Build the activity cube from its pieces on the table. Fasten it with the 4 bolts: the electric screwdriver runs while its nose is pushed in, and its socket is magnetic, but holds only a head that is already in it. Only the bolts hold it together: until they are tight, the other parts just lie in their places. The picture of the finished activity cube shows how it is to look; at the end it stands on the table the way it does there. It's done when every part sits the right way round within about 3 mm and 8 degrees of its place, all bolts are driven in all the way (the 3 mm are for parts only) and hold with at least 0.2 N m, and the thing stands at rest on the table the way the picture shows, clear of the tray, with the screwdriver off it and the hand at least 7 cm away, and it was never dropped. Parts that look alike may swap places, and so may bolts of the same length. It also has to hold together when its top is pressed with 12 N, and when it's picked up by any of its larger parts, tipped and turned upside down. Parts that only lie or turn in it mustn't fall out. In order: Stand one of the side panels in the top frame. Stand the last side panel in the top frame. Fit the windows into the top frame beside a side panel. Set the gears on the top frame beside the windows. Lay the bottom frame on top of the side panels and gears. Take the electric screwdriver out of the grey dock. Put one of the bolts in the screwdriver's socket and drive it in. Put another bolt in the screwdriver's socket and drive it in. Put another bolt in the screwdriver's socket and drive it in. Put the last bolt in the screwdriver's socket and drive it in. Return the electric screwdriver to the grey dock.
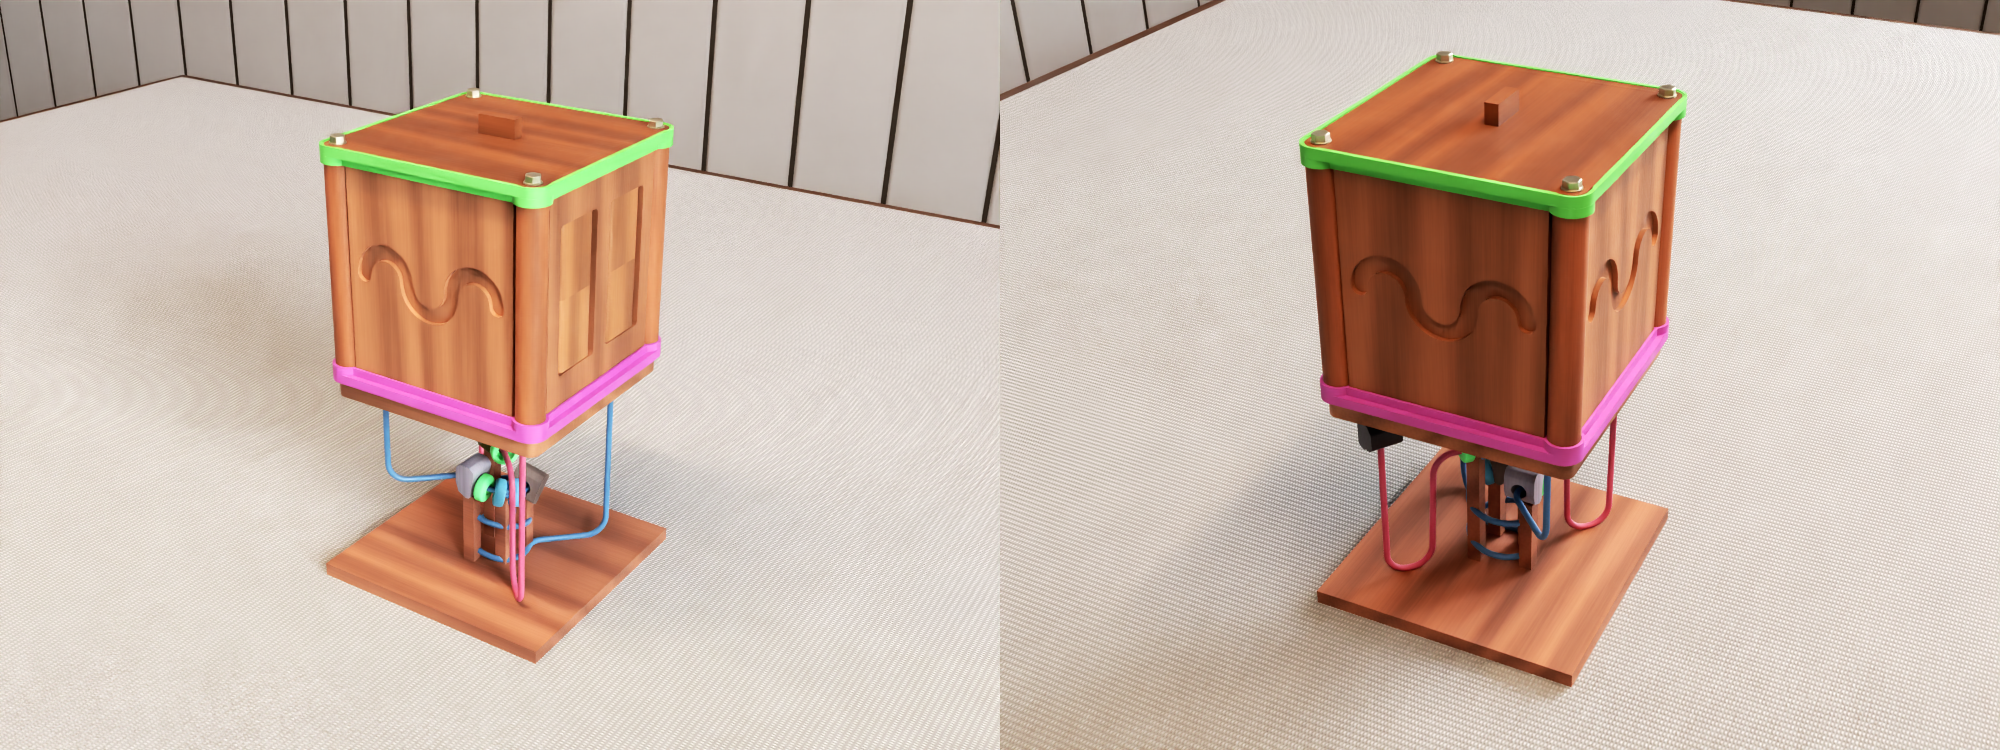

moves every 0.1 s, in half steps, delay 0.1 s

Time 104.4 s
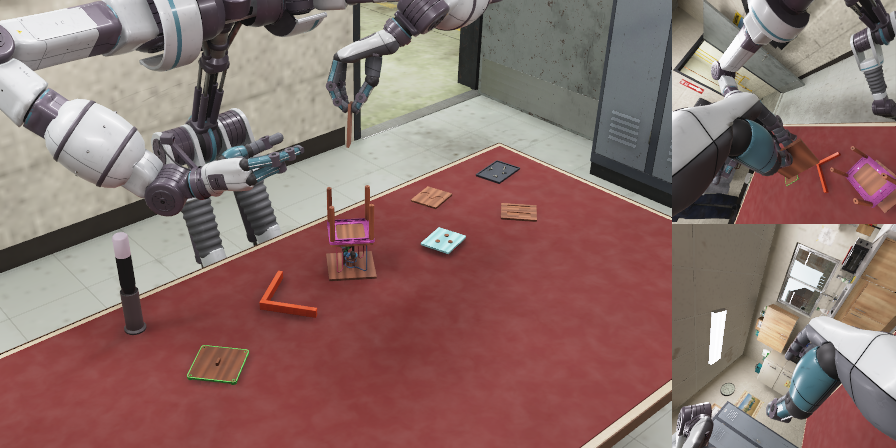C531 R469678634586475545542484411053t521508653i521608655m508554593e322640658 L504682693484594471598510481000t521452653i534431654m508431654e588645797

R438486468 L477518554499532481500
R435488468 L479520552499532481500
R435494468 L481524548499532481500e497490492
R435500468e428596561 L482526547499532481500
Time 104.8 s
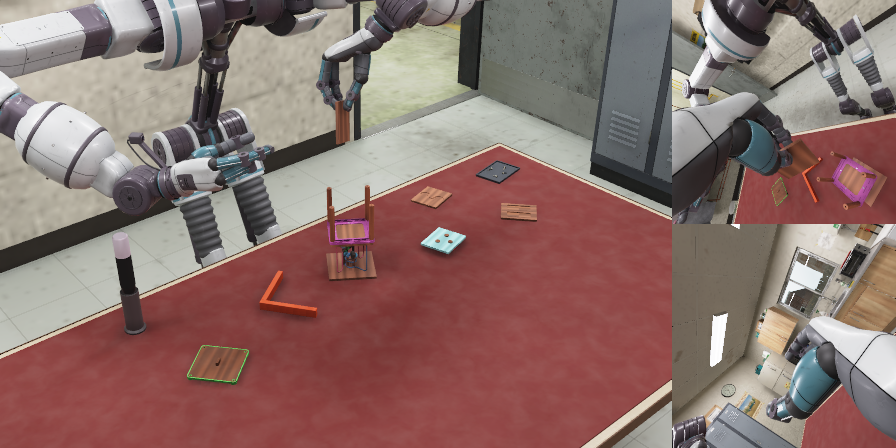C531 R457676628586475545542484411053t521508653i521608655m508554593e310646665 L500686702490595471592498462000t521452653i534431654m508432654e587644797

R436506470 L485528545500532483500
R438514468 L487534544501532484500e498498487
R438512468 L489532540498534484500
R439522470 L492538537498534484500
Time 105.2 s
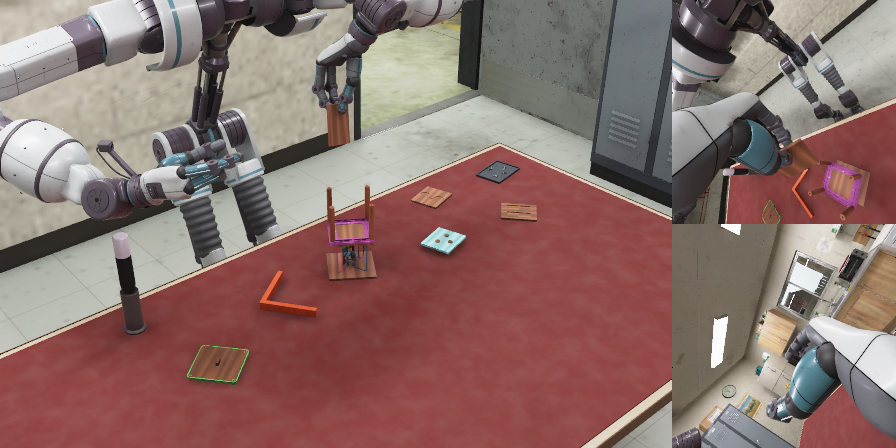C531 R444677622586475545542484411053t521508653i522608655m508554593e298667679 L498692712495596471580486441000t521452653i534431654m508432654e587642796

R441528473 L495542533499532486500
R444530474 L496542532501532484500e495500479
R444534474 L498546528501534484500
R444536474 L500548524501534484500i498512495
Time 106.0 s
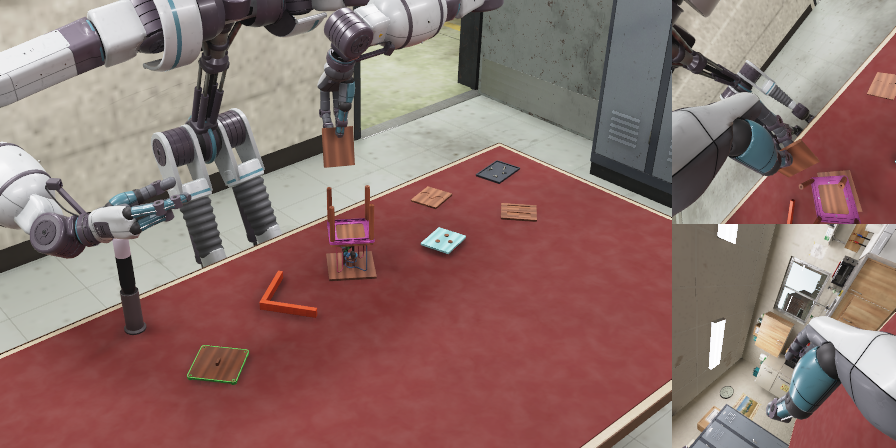C531 R420692611586475545542484411053t521508653i522608655m508554593e292675688 L498713723500596471538473411000t521452653i535432654m508431654e585646788

R456552480e508486484 L510570500502532486500m500510495e490522463
R459552480 L514572492502532486500
R467548482 L514570485503528490500
R475542486 L515560479503518493500m499511495
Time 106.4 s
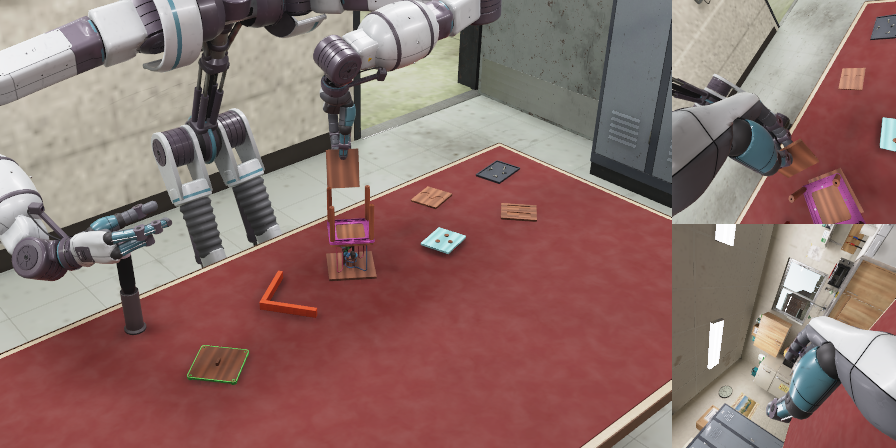C531 R411703607586475545542484411053t521508653i522608655m508554593e293673685 L500728723502596472513472405000t522452653i534431655m509431654e583651781

R484530492e515488479 L510544480e490516480
R489520495e507504493 L506528484
R494508499 L500514490
R497506502
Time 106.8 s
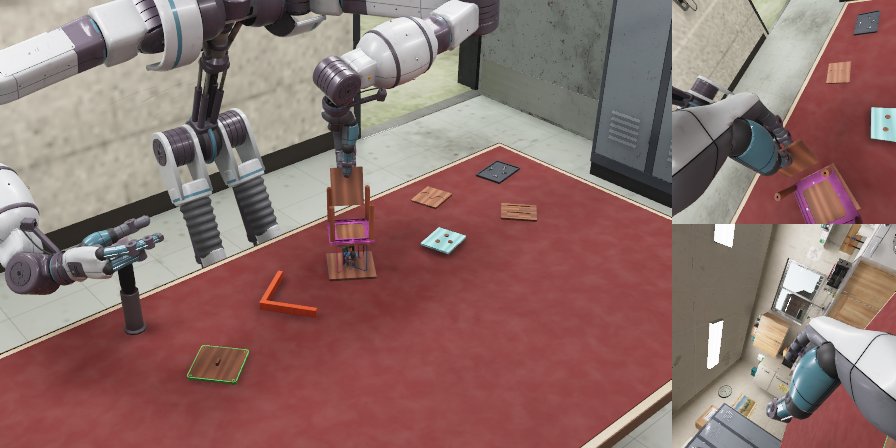C531 R408709605586475545542484411053t521508653i522608655m508554593e296671681 L502736719502596473507473404000t522452653i534431655m509431654e581656776

hold
hold
hold
hold
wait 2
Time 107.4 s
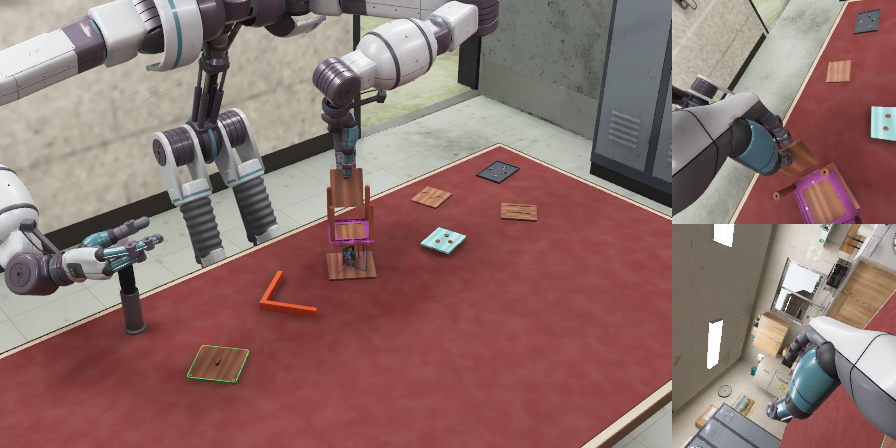C531 R407709605586475545542484411053t521508653i522608655m508554593e296672682 L502736719503596472507472404000t522452653i534431655m509431654e581656776

hold
hold
hold
hold
hold
hold
hold
hold
hold
hold
hold
hold
hold
hold
hold
hold
hold
hold
Lt503477491
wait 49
Lt504477491
hold
hold
Lt503477491
hold
L500500497497502500500
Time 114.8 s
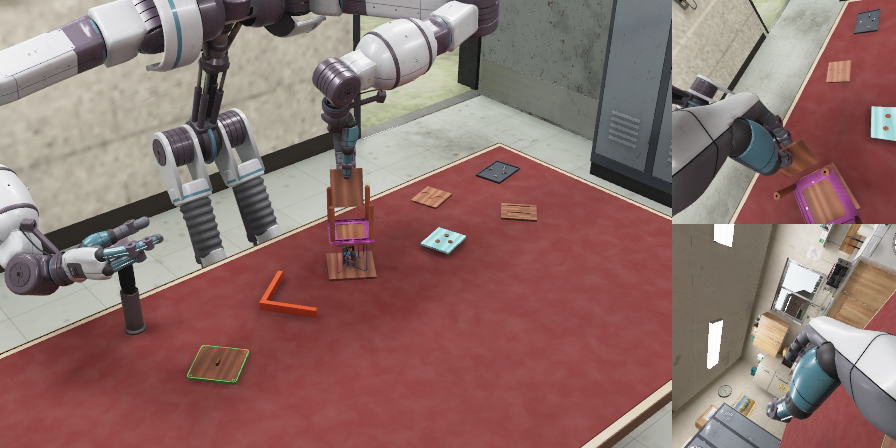C531 R407709605586475545542484411053t521508653i522608655m508554593e296672682 L502736719503596472507472404000t522452653i534431655m509431654e581656776

L501498494494502499500
L501498494494500499500
L500498497494500499500
L502500496
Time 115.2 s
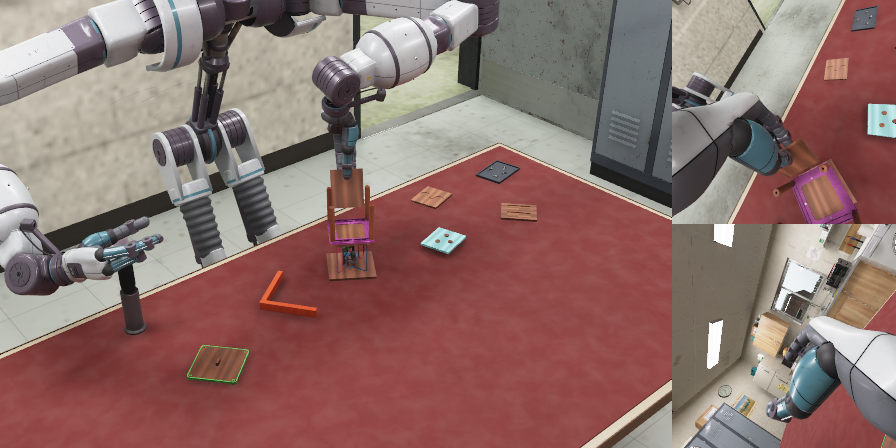C531 R407709605586475545542484411053t521508653i522608655m508554593e296672682 L502736718503595469507469405000t522452653i534431655m509431654e581656776

L501500494497500500500
L501504494
L499508496
L499510496
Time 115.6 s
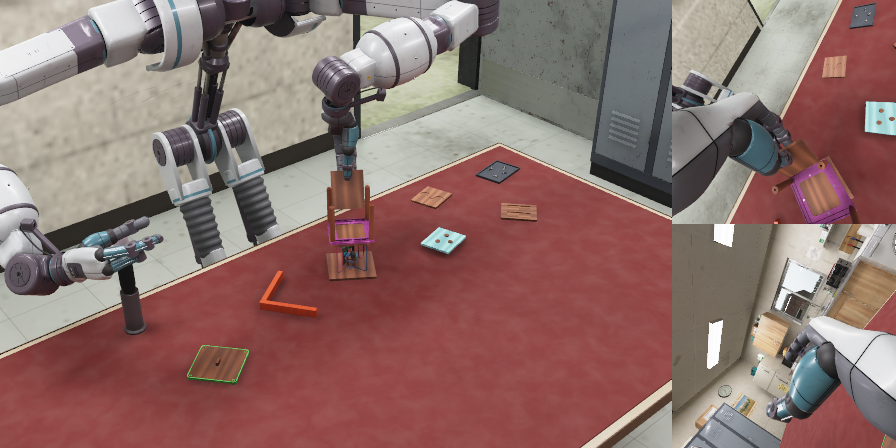C531 R407709605586475545542484411053t521508653i522608655m508554593e296672682 L502737716503595468507467406000t522452653i534431655m509431654e582656777

L499510496
L500510497
L500510497
L502508496
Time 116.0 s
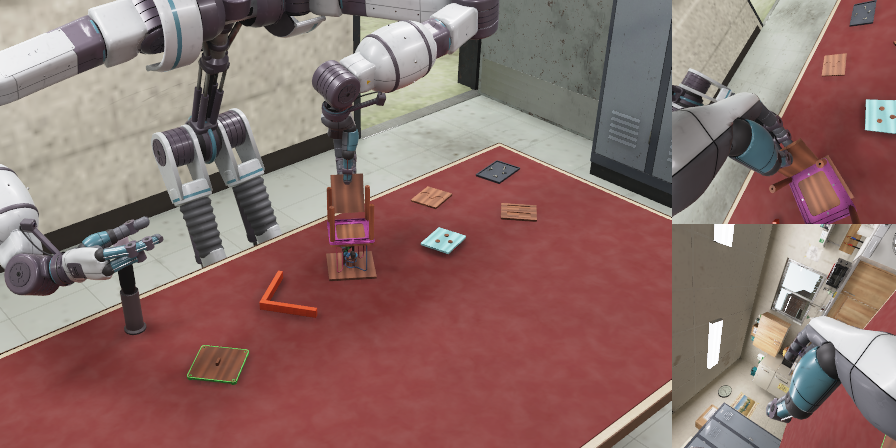C531 R407709605586475545542484411053t521508653i522608655m508554593e296672682 L502739716503595468507468406000t522452653i534431655m509431654e581658776

L501508494
L499510496
L499510496
L499508496
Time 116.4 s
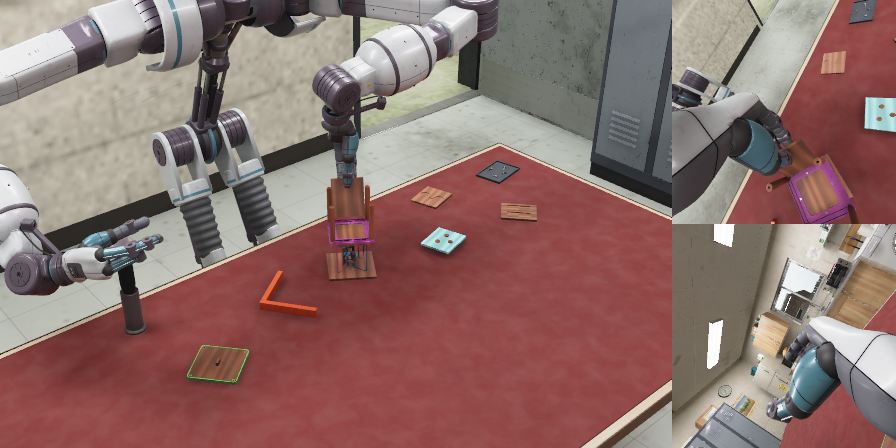C531 R407709605586475545542484411053t521508653i522608655m508554593e296672682 L502741715503595468507468406000t522452653i534431655m509431654e581659775

L500506497
L500506497
hold
hold
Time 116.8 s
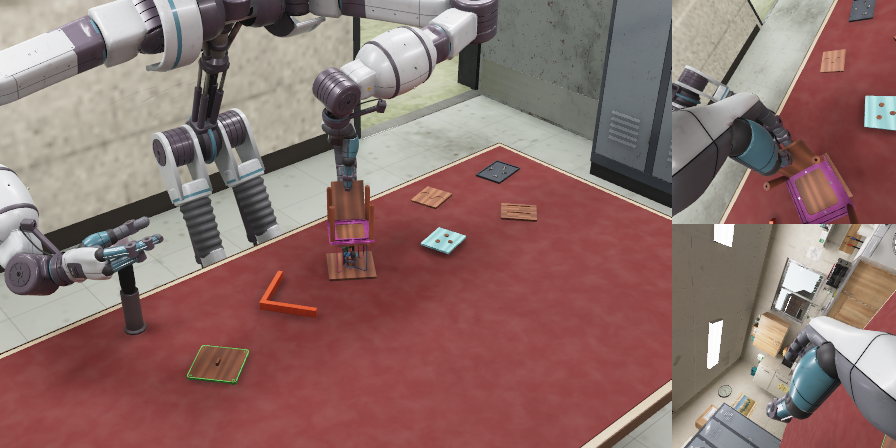C531 R407709605586475545542484411053t521508653i522608655m508554593e296672682 L502742714503595468507468406000t522452653i534431655m509431654e581660775

L502502499
hold
L500504500
hold
L499504498
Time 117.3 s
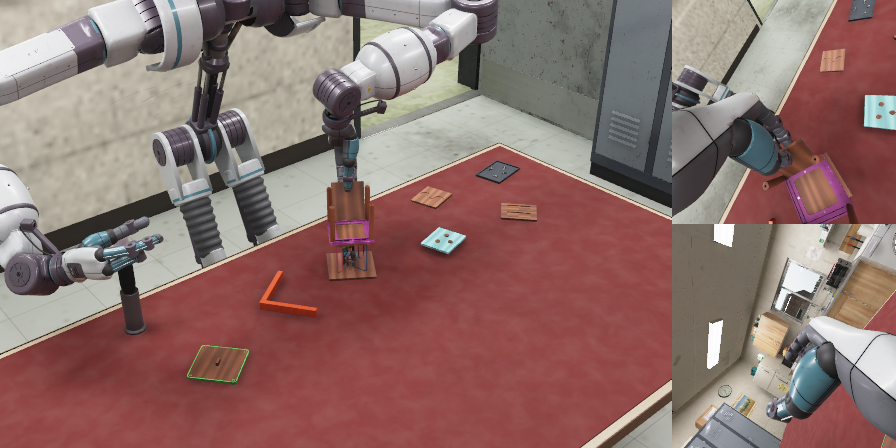C531 R407709605586475545542484411053t521508653i522608655m508554593e296672682 L503743714503595468507468406000t522452653i534431655m509431654e581660774

Le498494497
L500500500
Le501504502
hold
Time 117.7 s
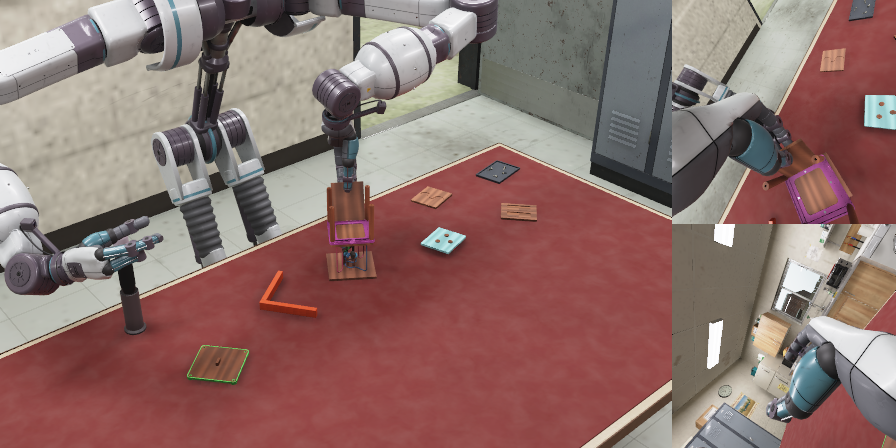C531 R407709605586475545542484411053t521508653i522608655m508554593e296672682 L502743714503595468507467406000t522452653i534431655m509431654e580660774

hold
hold
hold
hold
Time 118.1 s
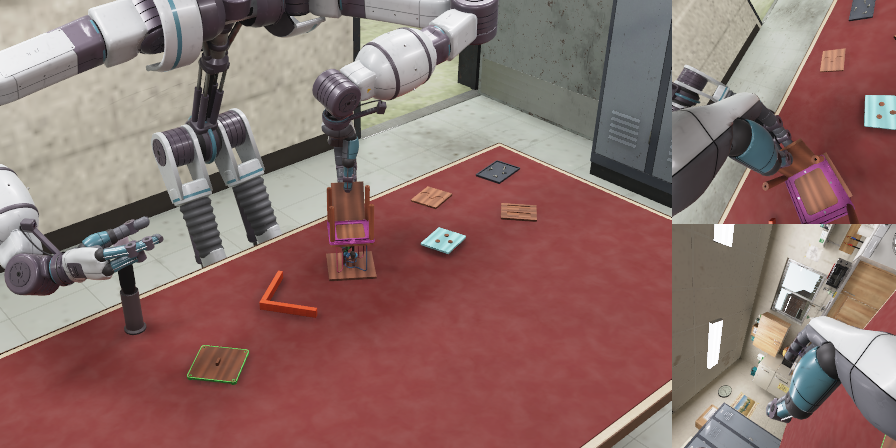C531 R407709605586475545542484411053t521508653i522608655m508554593e296672682 L502743714503595468507468406000t522452653i534431655m509431654e581661774

hold
hold
hold
hold
Lt503478491
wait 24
L501500502497500500500
L500500503
L498500504499500498500
L500500503
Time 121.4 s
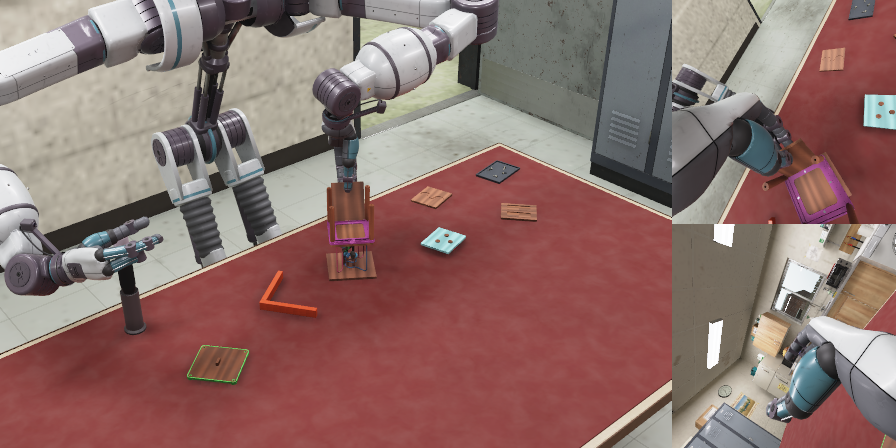C531 R407709605586475545542484411053t521508653i522608655m508554593e296672682 L503743714503594467507466406000t522452653i534431655m509432654e581661775

L500498497506500501500
L501496492511500502500
L501496487517500503500
L502496482520500500500
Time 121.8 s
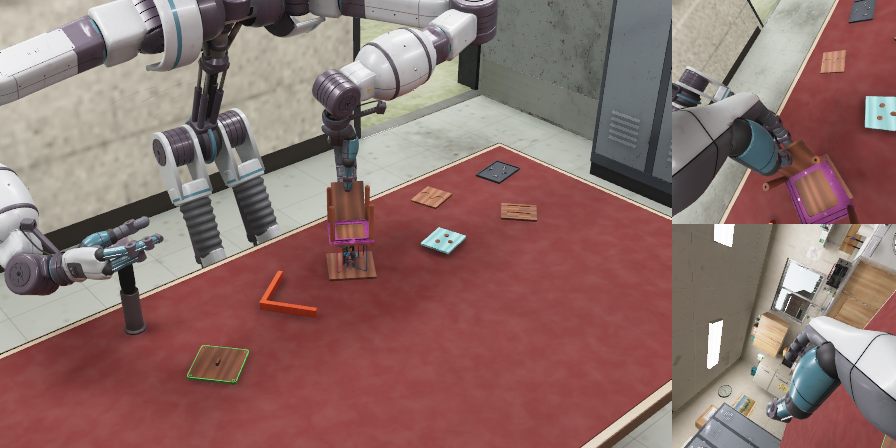C531 R407709606586475545542484411053t521508653i522608655m508554593e296672682 L503742714503595470507470405000t522452653i534431655m509431654e580661773

L502496479523500501500
L502496479524500502500
L502498479524500502500
L501500477523500501500
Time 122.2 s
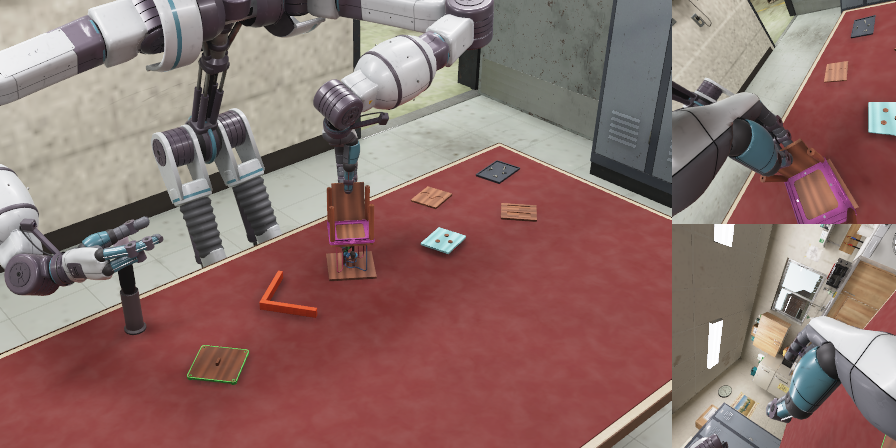C531 R407709605586475545542484411053t521508653i522608655m508554593e296672682 L503742711502599486507486401000t522452653i534431655m509431654e576661766

L501500477523500501500e476496456
L502502479521500502500e473482455
L502502479518500502500e474476460
L503502483514500499500
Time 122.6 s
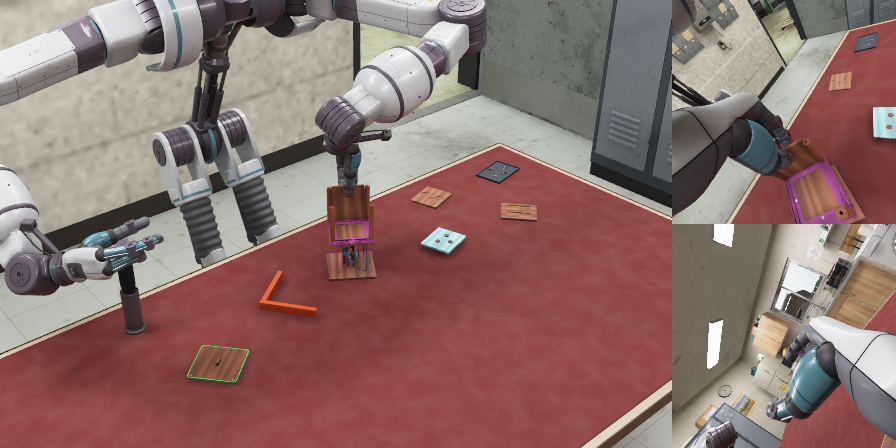C531 R407709605586475545542484411053t521508653i522608655m508554593e296672682 L503742707500600503507503400000t522452653i534431655m509431654e571660757

L501504492e489492481
hold
L501502502500500500500
hold
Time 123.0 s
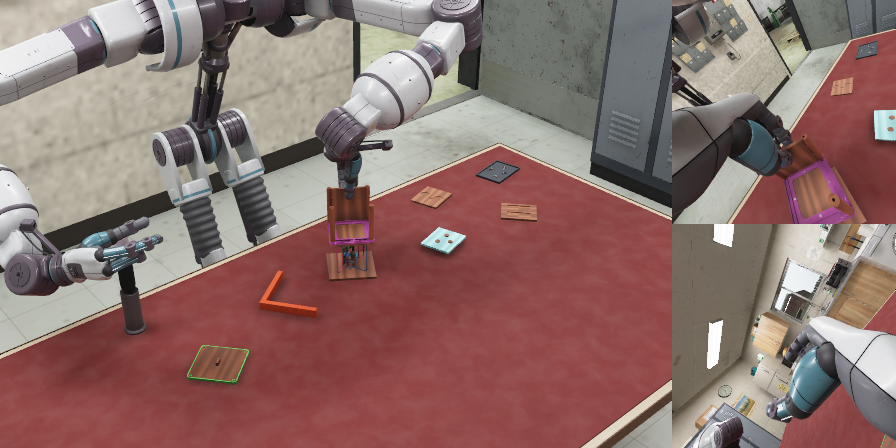C531 R407709605586475545542484411053t521508653i522608655m508554593e296672682 L503742705501600510507509401000t522452653i534431655m509431654e568658752

hold
hold
hold
hold
hold
hold
hold
Lt502478492
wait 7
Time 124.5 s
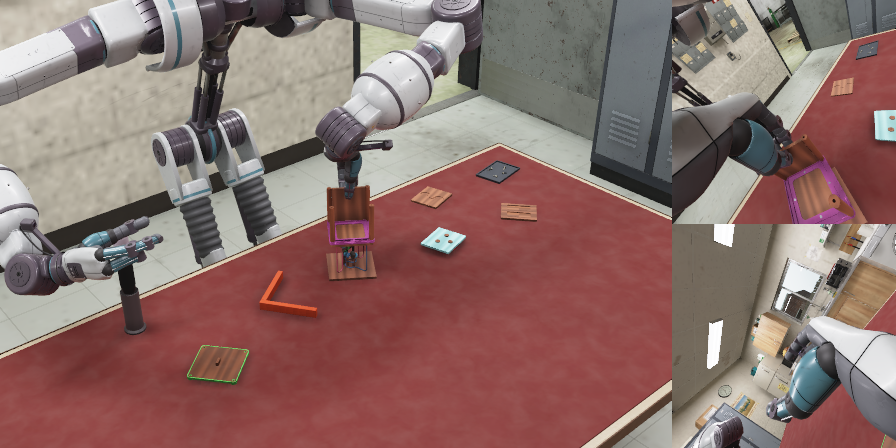C531 R407709605586475545542484411053t521508653i522608655m508554593e296672682 L503741705500600510507510401001t522452653i534431655m509431654e568658752

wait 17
L500500500
Lt501488496i499507498m499506498
Lt500499500i500501500m500501500
Lt500501500i500499500m500499500
hold
Lt500500499i500499499m500499499
Li500499500m500499500
Lt500501500i500498500m500498500
Li500498500m500498500
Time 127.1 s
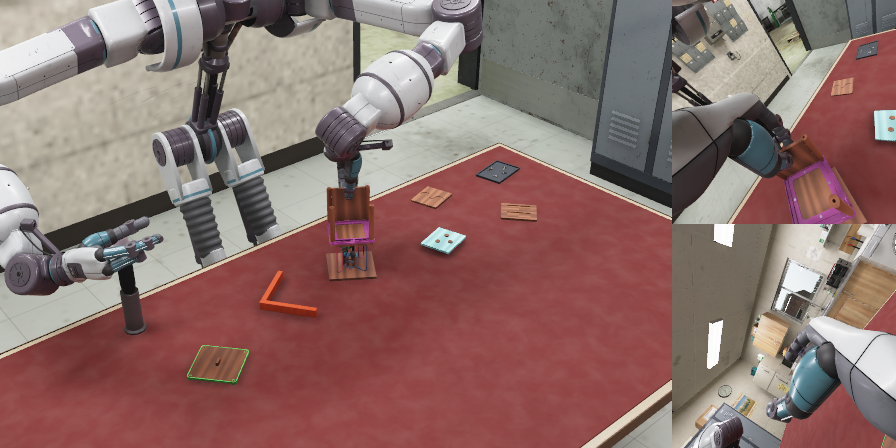C531 R407709605586475545542484411053t521508653i522608655m508554593e296672682 L503741705500600509507509401005t522454653i534429655m509429654e568658752

Lt500501500
Lt500501500
hold
Li499500500
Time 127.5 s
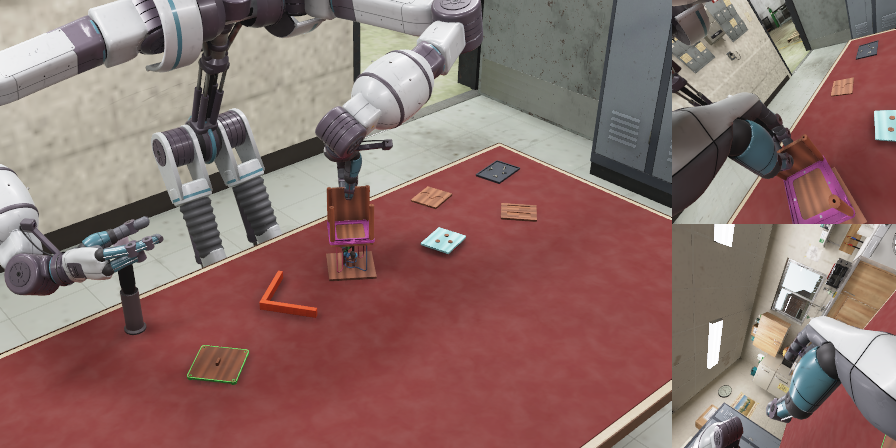C531 R407709605586475545542484411053t521508653i522608655m508554593e296672682 L503741705500600509507509401008t522456653i534428654m509428654e568658752

Lt500504500i499497500m500497500
Lt500507500i500493500m500493500
Lt500509500i500492500m500492500
hold
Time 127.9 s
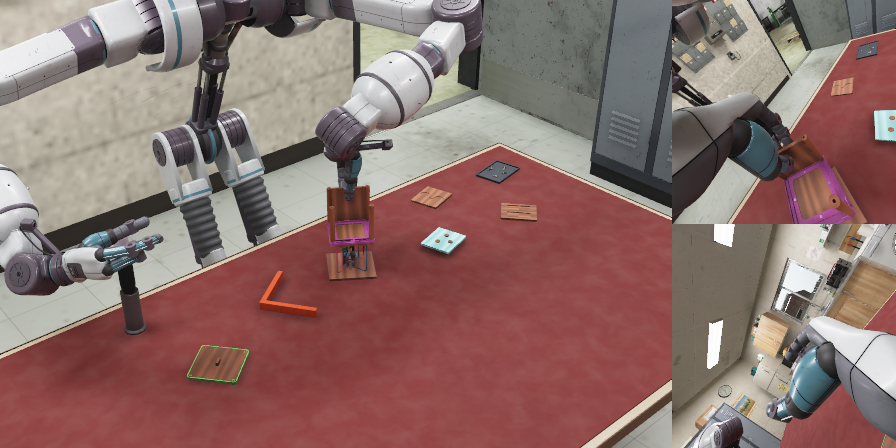C531 R407709605586475545542484411053t521508653i522608655m508554593e296672682 L503741705500600509507509401017t521460653i534423654m509423654e568658752

hold
hold
hold
hold
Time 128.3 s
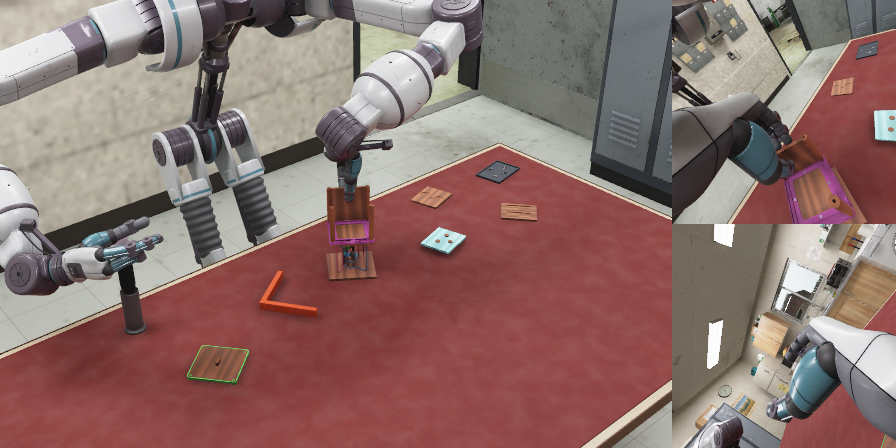C531 R407709605586475545542484411053t521508653i522608655m508554593e296672682 L503741705500600509507509401026t521465653i534419654m509419654e568658752

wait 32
L500498500
L500496500
L502492499
L502484499e499476498
L500468500e496452498
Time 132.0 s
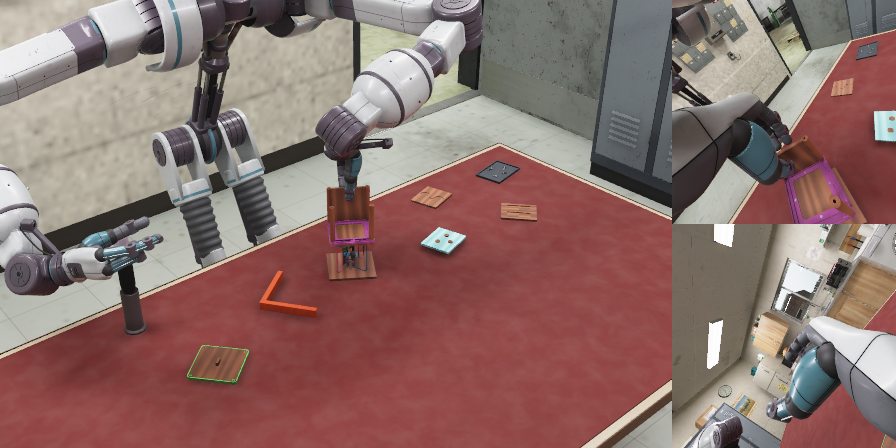C531 R407709605586475545542484411053t521508653i522608655m508554593e296672682 L503740705500600509507509401026t521465653i534419654m509419654e568658752

L500444500e497434500
L499432498
L498446501
L500464500e499478506
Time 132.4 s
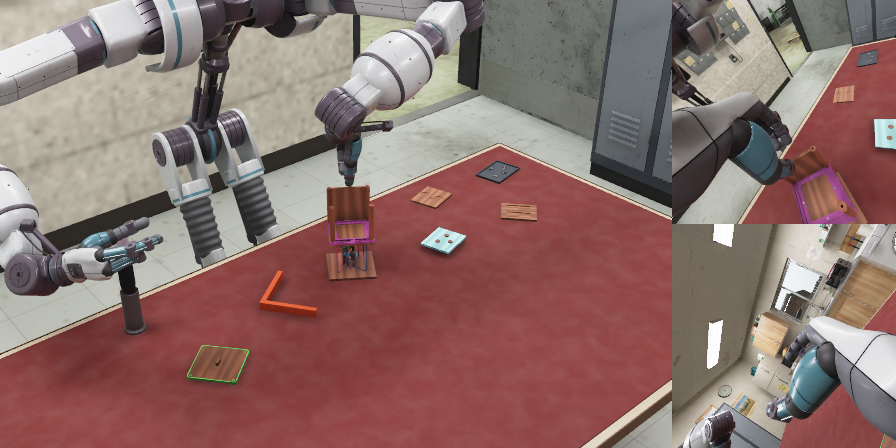C531 R407709605586475545542484411053t521508653i522608655m508554593e296672682 L503729705501600509507509401026t521465653i534419654m509419654e568647752

Re500498500
L502498499
hold
hold
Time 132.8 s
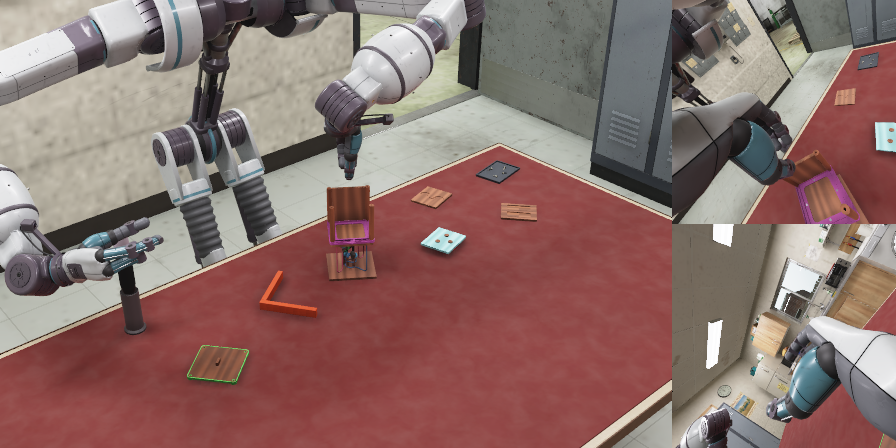C531 R407709605586475545542484411053t521508653i522608655m508554593e296672682 L503727705500600510507510401026t521465653i534419654m509419654e568645753

hold
Lt500502501i500497501
Lt500512502i499485503m499508495
Lt500527503i497470503m498525472
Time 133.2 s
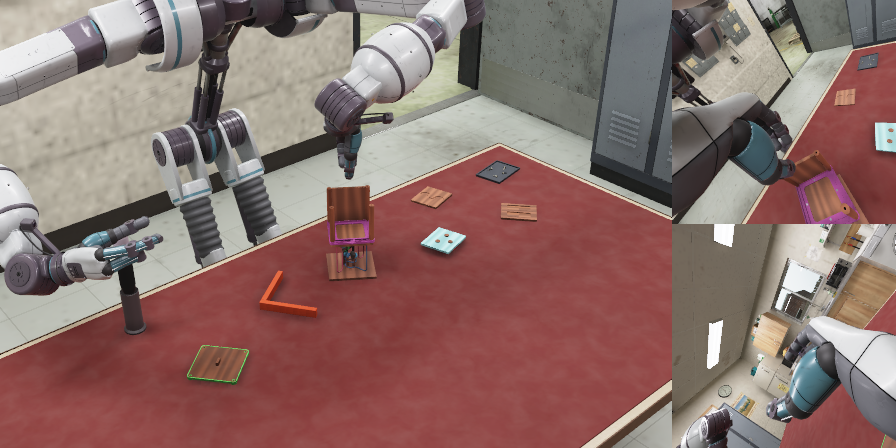C531 R407709605586475545542484411053t521508653i522608655m508554593e296672682 L503726705500600509507509401028t521466654i534418655m509419654e568644753

Lt500540499i493461499m498527450
Lt501534498i491468496m500516453
Lt500524496i493480495m501501469
Li494492497m501499487
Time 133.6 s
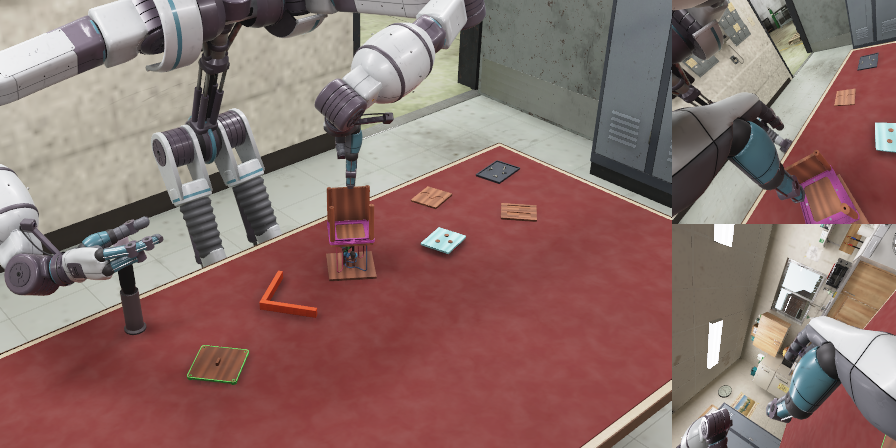C531 R407709605586475545542484411053t521508653i522608655m508554593e296672682 L503726705500600509507509401075t522507654i526375655m507447603e568644753

Lm501500494
Lm500501497
Lm500500498
hold
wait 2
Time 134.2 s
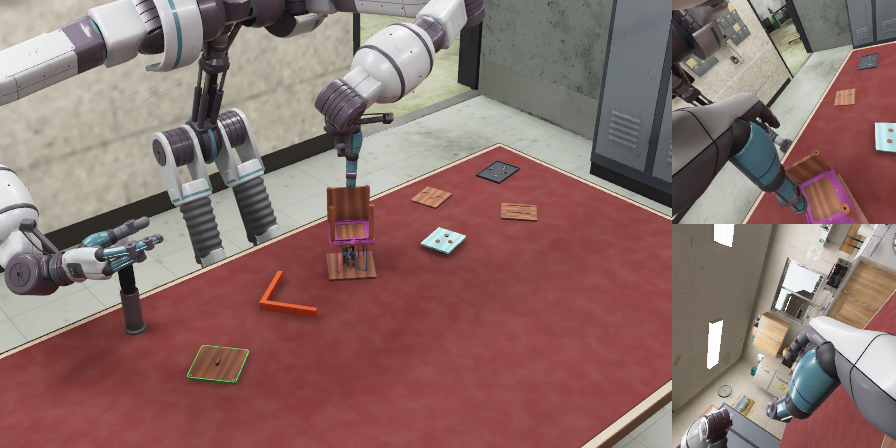C531 R407709605586475545542484411053t521508653i522608655m508554593e296672682 L503726705500600509507509401085t521514652i521371653m508446593e568644753

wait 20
Lt500497501i500503501
L501494502t500492502i500510502
L502488503t500488502i500513502
L509478513500496497500t500487501i500513501e506480515
L519472526503488493500t500490500i500510500
L532468541503480488500t500492499i500504500
